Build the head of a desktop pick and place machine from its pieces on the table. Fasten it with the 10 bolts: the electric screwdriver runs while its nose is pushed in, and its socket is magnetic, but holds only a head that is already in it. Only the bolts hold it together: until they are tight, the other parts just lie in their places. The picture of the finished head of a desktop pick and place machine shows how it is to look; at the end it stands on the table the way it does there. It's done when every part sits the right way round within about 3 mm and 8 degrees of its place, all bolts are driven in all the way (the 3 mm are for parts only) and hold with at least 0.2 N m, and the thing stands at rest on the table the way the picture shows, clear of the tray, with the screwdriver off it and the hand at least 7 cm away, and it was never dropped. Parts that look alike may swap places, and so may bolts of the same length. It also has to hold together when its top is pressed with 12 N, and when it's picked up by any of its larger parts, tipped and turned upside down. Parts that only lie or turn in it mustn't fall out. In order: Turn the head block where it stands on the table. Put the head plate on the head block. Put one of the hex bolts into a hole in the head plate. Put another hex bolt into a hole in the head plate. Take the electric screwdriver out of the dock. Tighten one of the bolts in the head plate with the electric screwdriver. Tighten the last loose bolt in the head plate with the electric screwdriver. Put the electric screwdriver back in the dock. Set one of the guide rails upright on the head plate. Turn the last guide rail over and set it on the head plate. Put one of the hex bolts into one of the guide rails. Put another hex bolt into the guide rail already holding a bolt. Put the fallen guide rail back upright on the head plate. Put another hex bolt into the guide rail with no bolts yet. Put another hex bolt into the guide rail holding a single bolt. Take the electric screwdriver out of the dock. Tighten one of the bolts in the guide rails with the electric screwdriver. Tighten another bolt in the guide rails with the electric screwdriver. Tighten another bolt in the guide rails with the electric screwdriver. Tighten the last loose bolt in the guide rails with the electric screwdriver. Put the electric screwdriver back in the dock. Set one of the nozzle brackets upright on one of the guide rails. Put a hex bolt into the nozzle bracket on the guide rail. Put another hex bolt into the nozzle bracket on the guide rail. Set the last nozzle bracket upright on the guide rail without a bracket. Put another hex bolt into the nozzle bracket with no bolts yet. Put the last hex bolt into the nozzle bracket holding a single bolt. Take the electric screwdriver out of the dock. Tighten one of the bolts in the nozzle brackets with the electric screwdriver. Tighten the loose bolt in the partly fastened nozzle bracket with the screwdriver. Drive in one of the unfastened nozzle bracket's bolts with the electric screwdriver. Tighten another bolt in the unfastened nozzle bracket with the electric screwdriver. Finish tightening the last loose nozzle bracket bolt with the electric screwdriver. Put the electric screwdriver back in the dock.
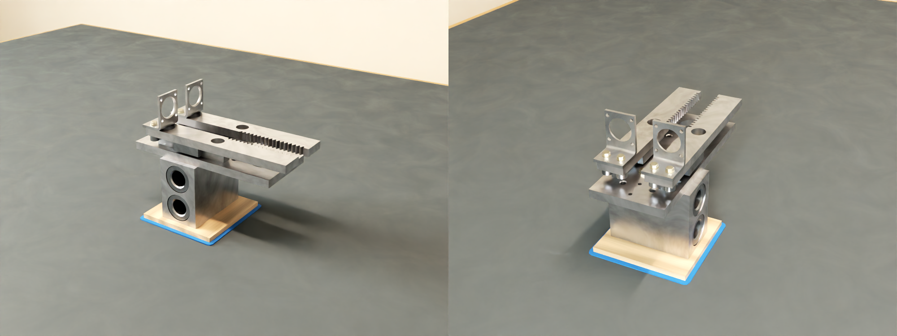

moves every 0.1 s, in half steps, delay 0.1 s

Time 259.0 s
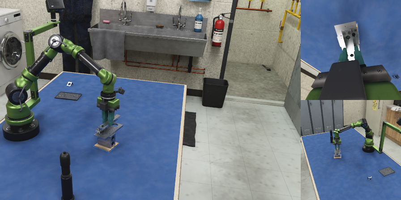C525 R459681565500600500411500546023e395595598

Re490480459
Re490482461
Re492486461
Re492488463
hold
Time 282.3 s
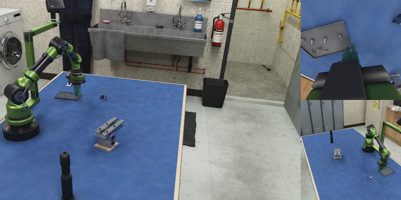C525 R399702680508598481599490487006e389607624

R584498432480486482500
R580502431478486482500
R577500427476488482500
R573496426476488484500
R570492425474488485500
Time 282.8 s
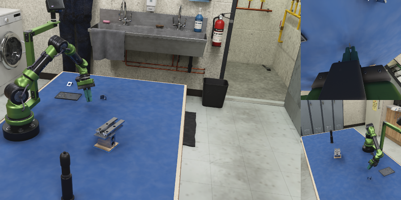C525 R423701659529588463596471505006e390603620

R568490421473488485500
R565488419473488487500
R565484417473488489500
R564480415471490489500e509496486
R563478416469492490500
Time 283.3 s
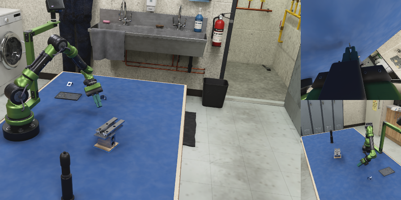C525 R441697636543572446590464524006e391602617

R559478419470492492500
R553472418468492492500
R546466415466492493500
R540464416466492495500
R538464417467494497500
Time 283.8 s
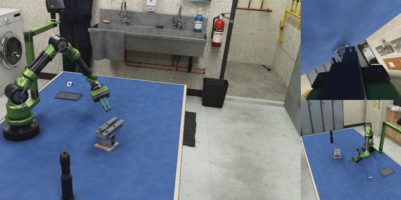C525 R454690616551553432586468540006e391601616

R536462417467496497500
R534458418465496497500
R530456414463498499500
R524456409462498502500
R520462408462500502500
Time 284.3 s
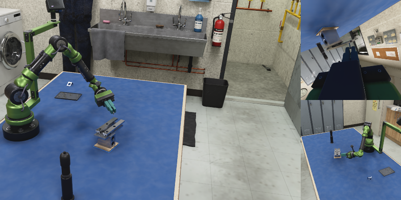C525 R464678590555524420584484552006e392601614

R515470411462502502500
R511484424466502503500
R507504445476500503500e525522501
R504514469486500501500
R499514486
